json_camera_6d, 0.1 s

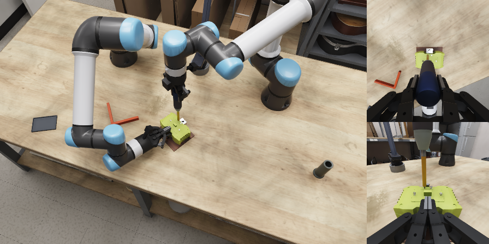R -77 37 1297, 75 -44 50, 64 66 -39, 0. L -25 -110 1159, 1 50 86, 65 65 -39, 35. Camera 1221, -1 -51 -86
{"right": {"position": [-0.077, 0.037, 1.297], "rotation": [0.153, -0.614, -0.774, 0.645, 0.656, -0.393], "gripper": 0.000}, "left": {"position": [-0.025, -0.110, 1.159], "rotation": [0.763, -0.564, 0.317, 0.647, 0.654, -0.393], "gripper": 0.035}}

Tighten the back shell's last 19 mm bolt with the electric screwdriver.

{"right": {"position": [-0.077, 0.039, 1.300], "rotation": [0.159, -0.618, -0.770, 0.646, 0.655, -0.393], "gripper": 0.000}, "left": {"position": [-0.025, -0.109, 1.162], "rotation": [0.763, -0.565, 0.315, 0.647, 0.654, -0.393], "gripper": 0.025}}
